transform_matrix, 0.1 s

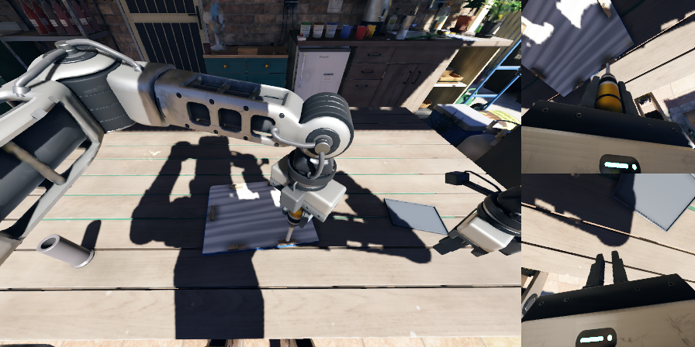R 269 -399 92, 0 0 -100, 50 -87 0, 14. L 302 -67 156, 0 1 -100, -69 -73 -1, 32. Base. Head 1 47. Camera 119 1 477, 68 1 -73, 2 -100 0
right matrix: 0.866 0.499 0.005 0.269 0.499 -0.866 -0.003 -0.399 0.003 0.005 -1.000 0.092; gripper: 0.014
left matrix: 0.728 -0.685 0.003 0.302 -0.685 -0.728 0.009 -0.067 -0.004 -0.008 -1.000 0.156; gripper: 0.032
base: 0.000 0.000 0.000
head: 0.016 0.821

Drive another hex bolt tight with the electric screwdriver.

right matrix: 0.866 0.499 0.005 0.270 0.499 -0.866 -0.003 -0.399 0.003 0.005 -1.000 0.092
left matrix: 0.728 -0.685 0.004 0.302 -0.685 -0.728 0.012 -0.066 -0.006 -0.012 -1.000 0.152; gripper: 0.020
head: 0.016 0.819
